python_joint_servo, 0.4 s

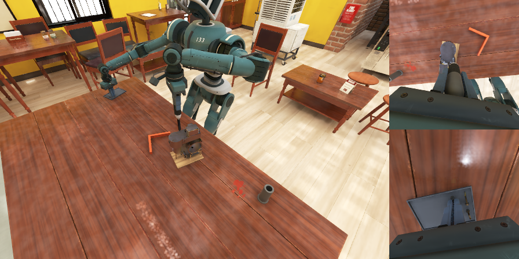R joints 48 50 -50 53 -114 80 -111, 506 -498 15, 0 0 -100, 96 29 0, 3. L joints 110 55 -96 99 -78 99 24, 458 283 326, 1 1 -100, -34 -94 -2, 30. Torso joints 401. Base. Camera 802 780 766, -48 -53 -70, -75 66 1
right.servo_j([0.841, 0.880, -0.865, 0.928, -1.983, 1.390, -1.936])
right.gripper.move(0.003)
left.servo_j([1.928, 0.966, -1.669, 1.729, -1.355, 1.732, 0.423])
left.gripper.move(0.030)
torso.move(0.401)
base.move(0.000, 0.000, 0.000)

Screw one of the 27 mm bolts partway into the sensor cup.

right.servo_j([0.842, 0.878, -0.866, 0.926, -1.984, 1.391, -1.936])
right.gripper.move(0.000)
left.servo_j([1.915, 0.968, -1.673, 1.727, -1.356, 1.721, 0.419])
left.gripper.move(0.000)
